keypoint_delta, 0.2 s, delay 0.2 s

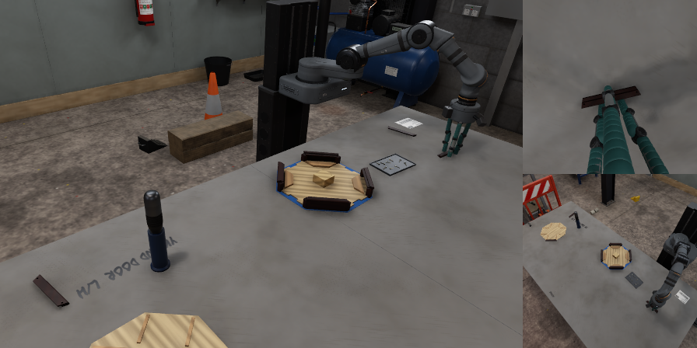R 767 701 1372, 0 100 0, 43 0 90, 33. Base. Camera 715, 2 52 85, 100 -4 0

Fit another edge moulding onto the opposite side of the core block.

R500496500505500509496500491 B500500500
